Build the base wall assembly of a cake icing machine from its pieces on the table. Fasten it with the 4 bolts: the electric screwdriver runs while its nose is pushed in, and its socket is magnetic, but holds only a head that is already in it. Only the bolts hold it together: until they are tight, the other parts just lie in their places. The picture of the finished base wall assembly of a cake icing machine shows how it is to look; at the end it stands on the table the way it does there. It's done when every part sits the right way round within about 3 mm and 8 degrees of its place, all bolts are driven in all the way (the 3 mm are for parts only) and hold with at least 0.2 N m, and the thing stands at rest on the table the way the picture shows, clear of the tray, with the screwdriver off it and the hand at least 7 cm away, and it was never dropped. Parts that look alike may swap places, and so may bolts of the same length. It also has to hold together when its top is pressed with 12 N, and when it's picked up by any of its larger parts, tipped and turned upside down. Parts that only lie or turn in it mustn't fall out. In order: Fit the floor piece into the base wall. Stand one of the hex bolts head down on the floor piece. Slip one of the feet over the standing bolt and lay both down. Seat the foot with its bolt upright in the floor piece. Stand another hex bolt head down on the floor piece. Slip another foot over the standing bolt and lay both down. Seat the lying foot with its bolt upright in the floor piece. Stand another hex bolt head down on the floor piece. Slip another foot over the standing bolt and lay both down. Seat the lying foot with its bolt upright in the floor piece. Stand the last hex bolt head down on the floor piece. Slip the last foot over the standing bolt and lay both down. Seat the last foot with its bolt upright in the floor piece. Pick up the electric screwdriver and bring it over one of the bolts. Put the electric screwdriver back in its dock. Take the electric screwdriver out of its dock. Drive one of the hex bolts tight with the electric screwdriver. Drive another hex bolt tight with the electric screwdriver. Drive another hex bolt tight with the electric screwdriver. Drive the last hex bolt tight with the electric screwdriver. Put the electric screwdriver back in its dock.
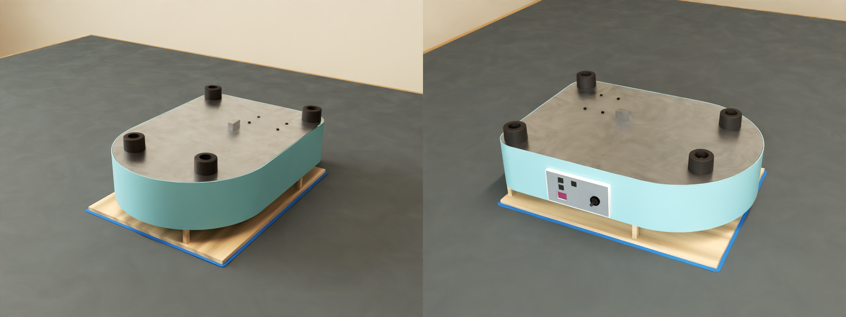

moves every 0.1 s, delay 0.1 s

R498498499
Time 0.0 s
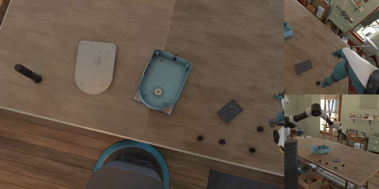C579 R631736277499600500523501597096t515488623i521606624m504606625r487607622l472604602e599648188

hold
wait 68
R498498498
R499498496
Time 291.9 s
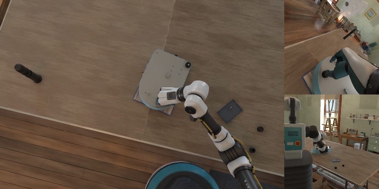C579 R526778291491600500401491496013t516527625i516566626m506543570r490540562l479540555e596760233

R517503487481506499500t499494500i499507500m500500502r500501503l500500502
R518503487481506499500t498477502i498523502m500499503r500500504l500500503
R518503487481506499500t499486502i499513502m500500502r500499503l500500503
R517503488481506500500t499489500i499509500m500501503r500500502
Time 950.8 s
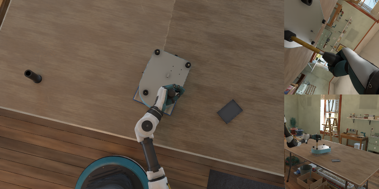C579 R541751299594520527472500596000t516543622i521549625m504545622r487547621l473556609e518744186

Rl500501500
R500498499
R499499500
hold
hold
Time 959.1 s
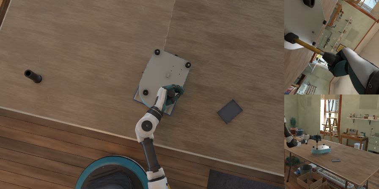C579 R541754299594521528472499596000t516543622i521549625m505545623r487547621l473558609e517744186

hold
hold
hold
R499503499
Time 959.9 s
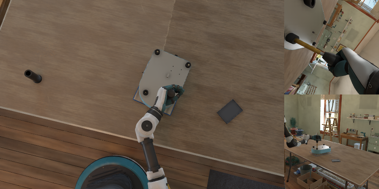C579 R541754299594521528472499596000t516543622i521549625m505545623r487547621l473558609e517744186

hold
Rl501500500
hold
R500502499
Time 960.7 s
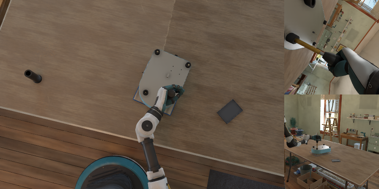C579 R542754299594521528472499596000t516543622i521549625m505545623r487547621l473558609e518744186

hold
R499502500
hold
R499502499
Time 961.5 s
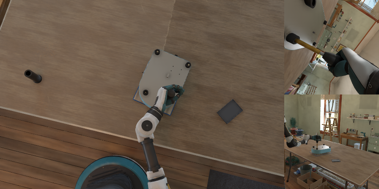C579 R541754299594521528472499596000t516543622i521549625m505545623r487547621l473558609e517744186

hold
hold
hold
hold
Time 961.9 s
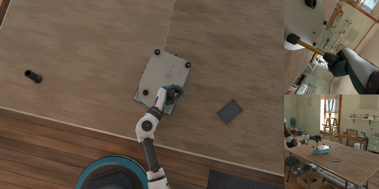C579 R541755299594521528471499596000t516543622i521549625m505545623r487547621l473558609e517744186

hold
hold
R499502499
hold
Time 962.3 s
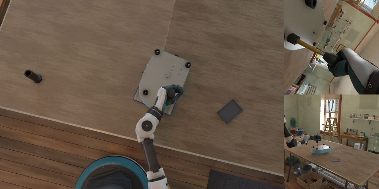C579 R541755299594521528472499596000t516543622i521549625m505545623r487547621l473558609e517744186

hold
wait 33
R499499499
R499495499
R500490499
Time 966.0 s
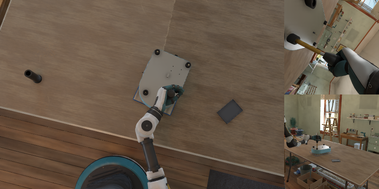C579 R541755299594521527472499596000t516543622i521549625m505545623r487547621l473558609e517744186

R499486499
R498482499
R498484498
R499487499
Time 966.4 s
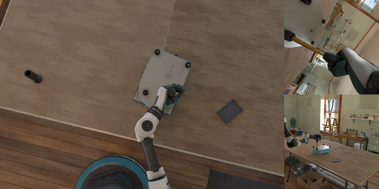C579 R541751299594521527472500596000t516543622i521549625m505545622r487547621l473558609e518744186

hold
hold
hold
hold
hold
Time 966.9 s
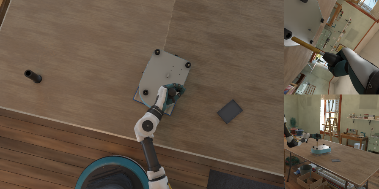C579 R542748299594520527472500596000t516543622i521549625m505545622r487547621l473558609e519744186

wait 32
Rt508518492
hold
hold
hold
hold
hold
hold
R499494499t508518493
R500486500
R506479504
R516478512
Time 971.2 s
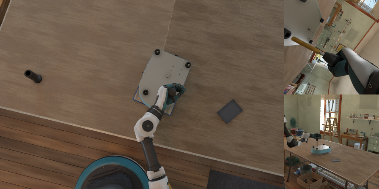C579 R542748299594521527472500596000t516543622i521549625m505545622r487547621l473558609e519744187

R525481519499499501500
R530484524
R530486524
R529487523
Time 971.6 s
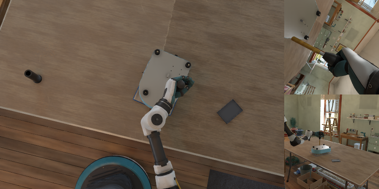C579 R549740305594521528471500596000t516543622i521549625m505545622r487547621l473558609e525739193

R523492519
R512502511t508519492
R503508503
hold
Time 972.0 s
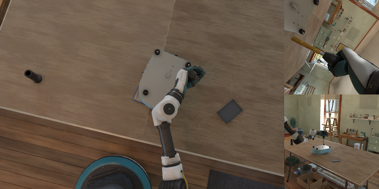C579 R560738314594521528471500596000t516543622i521549625m505545622r487547621l473558609e528734200

R499500498
R499498498500499501500
Rl501501500
R499497499
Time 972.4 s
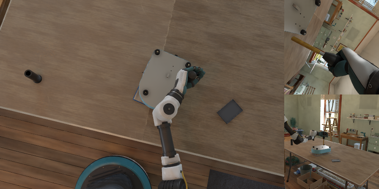C579 R560740314593521528471500596000t516543622i521549625m505545622r487547621l473558609e528735199

hold
B504498500
B512493499
R499499501499500500500 B523487498
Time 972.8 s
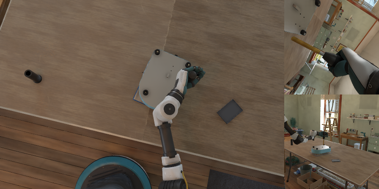C579 R560740315593522529470500596000t516543622i521549625m505545622r487547621l473559609e528734200

B532482498
B538479497
B541478497
B540478497
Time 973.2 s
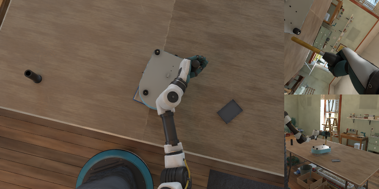C579 R565740328594522528471501596000t516543622i521549625m505545622r487547621l473559609e531734214

B535480498
B528485498
B518491498
hold
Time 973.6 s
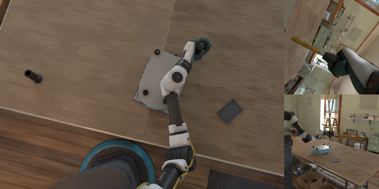C579 R570741345594522527472501596000t516543622i521549625m505545622r487547621l473559609e536735230

hold
hold
hold
hold
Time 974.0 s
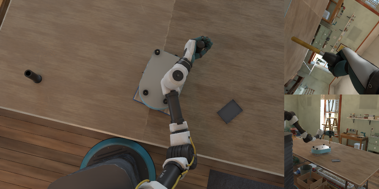C579 R570739345594521527472501596000t516543622i521549625m505545622r487547621l473559609e537735231

hold
hold
hold
hold
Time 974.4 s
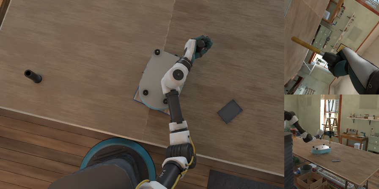C579 R570740347594521527472501596000t516543622i521549625m505545622r487547621l473559609e536734232

hold
hold
hold
R499501499
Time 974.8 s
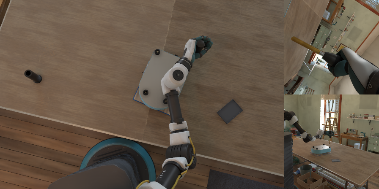C579 R570740346594521527472501596000t516543622i521549625m505545622r487547621l473559609e536735232

R500510499
R500517499
R500519498
R499514498
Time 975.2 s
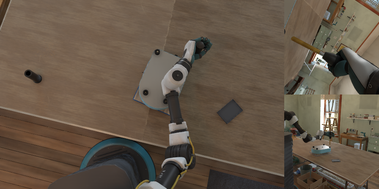C579 R570744346594521527472501596000t516543622i521549625m505545622r487547621l473559609e535735231

R499507498
hold
R499498499
hold
hold
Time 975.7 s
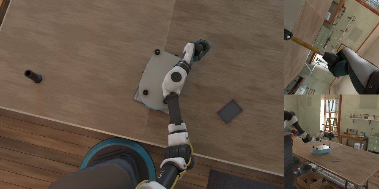C579 R570749346594521527472501596000t516543622i521549625m505545622r487547621l473559609e534736231

hold
R499497499
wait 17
Rl500501500
hold
hold
hold
hold
hold
hold
Rl501500500
hold
hold
hold
hold
hold
hold
hold
hold
hold
hold
hold
hold
hold
hold
hold
Rl501500500
hold
hold
hold
hold
hold
hold
hold
hold
hold
hold
hold
hold
hold
hold
R501498498
R507499495501500501500
R512501493
R513504492501500500500
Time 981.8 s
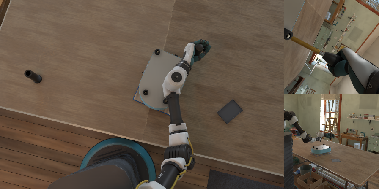C579 R571749346594521527472500596000t516543622i521549625m505545622r487547621l473560609e535736231

R510507494
R505510497
R500509499
R497507499
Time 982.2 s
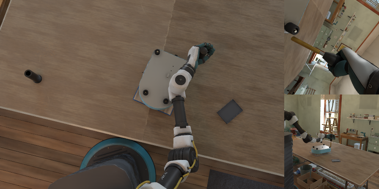C579 R576752344594521527472500596000t516543622i521549625m505545622r487547621l473560609e538735229

R496503500
R497499500
R497497500
hold
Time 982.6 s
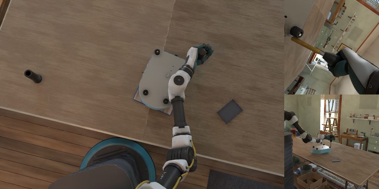C579 R575755344594521527472500596000t516543622i521549625m505545622r487547621l473560609e537735229

hold
hold
hold
hold
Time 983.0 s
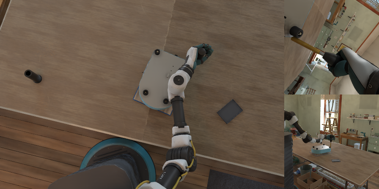C579 R575755344594521527472500596000t516543622i521549625m505545622r487547621l473560609e536736229

hold
hold
hold
hold
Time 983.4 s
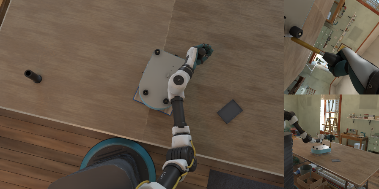C579 R575755344594521527472500596000t516543622i521549625m505545622r487547621l473560609e536736229

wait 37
R500496499
R501493498
R501488498
R499483499
R494483500
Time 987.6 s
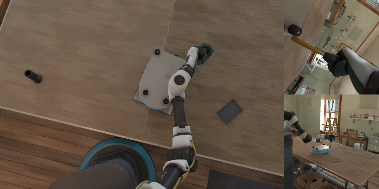C579 R575753344594521527472500596000t516543622i521549625m505545622r487547621l473560609e537735229

R488489502
R485495503
R486499503
R491500502
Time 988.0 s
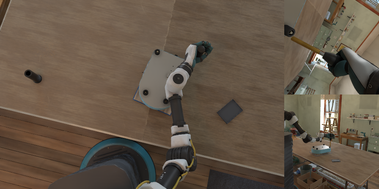C579 R572750345594521527472500596000t516543622i521549625m505545622r487547621l473560609e536736230

R496502500
R499501499
hold
hold
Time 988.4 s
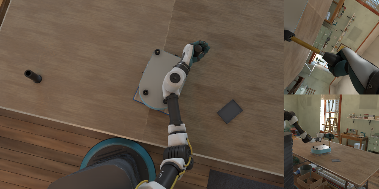C579 R570751346594521527472500596000t516543622i521549625m505545622r487547621l473560609e534736230

hold
hold
hold
hold
R499497499
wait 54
R499498499
R499498500
R500499500
hold
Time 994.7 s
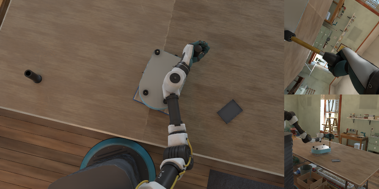C579 R570751346594521527472500596000t516543622i521549625m505545622r487547621l473560609e534736231

R500499499
hold
hold
hold
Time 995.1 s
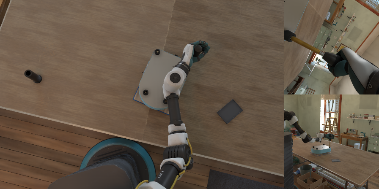C579 R570751346594521527472500596000t516543622i521549625m505545622r487547621l473560609e534736231

hold
hold
hold
hold
hold
hold
hold
hold
hold
hold
hold
hold
hold
hold
hold
hold
hold
hold
hold
hold
hold
hold
Ri497477488
hold
hold
hold
Rt507518493
Rl501500500
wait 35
R499498499
hold
hold
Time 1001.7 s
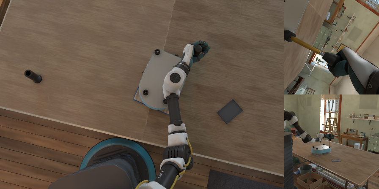C579 R570752346594521527472500596000t516543622i521550625m505545622r487547621l473560609e534736231

R499498499
hold
hold
hold
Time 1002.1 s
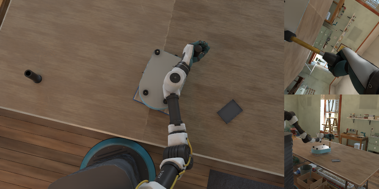C579 R570752346594521527472500596000t516543622i521550625m505545622r487547621l473560609e533736231

hold
hold
hold
hold
hold
hold
hold
hold
hold
hold
Rl502500500
hold
Rl501500500
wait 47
Rl502500500
hold
hold
Rl501500500
R498498498
hold
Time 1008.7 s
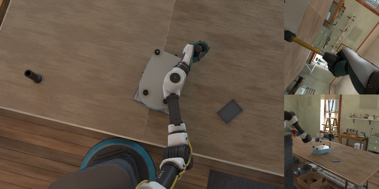C579 R570752346594521527472500596000t516543622i521550625m505545622r487547621l473561609e533736231

R499499499
hold
R499499499
R499499499
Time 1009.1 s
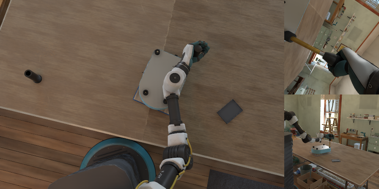C579 R570752346594521527472500596000t516543622i521549625m505545622r487547621l473561609e533736231

hold
hold
hold
hold
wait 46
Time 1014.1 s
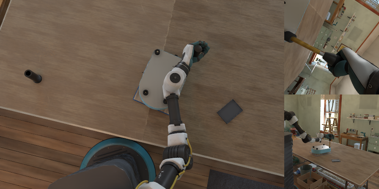C579 R570752346594521527472500596000t516543622i521549625m505545622r487547621l473561609e533736231

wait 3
R500498500
R500498501
hold
R499497500
hold
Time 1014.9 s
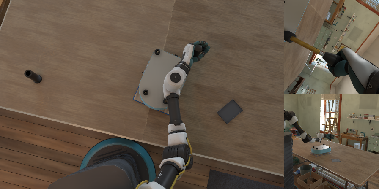C579 R570752346594522527472500596000t516543622i521549625m505545622r487547621l473561609e533736231

hold
hold
hold
hold
